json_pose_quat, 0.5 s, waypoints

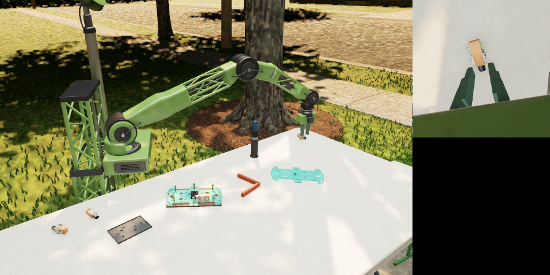R 1090 248 797, 0 0 -100, 94 35 0, 29. Base. Camera 328 -1565 1641, 8 91 -41, 99 -10 -2
{"arm": {"position": [1.090, 0.248, 0.797], "rotation": [0.000, -0.572, -0.820, 0.001], "gripper": 0.029}, "base": [0.000, 0.000, 0.000]}

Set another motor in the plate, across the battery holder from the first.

{"arm": {"position": [1.089, 0.248, 0.778]}}
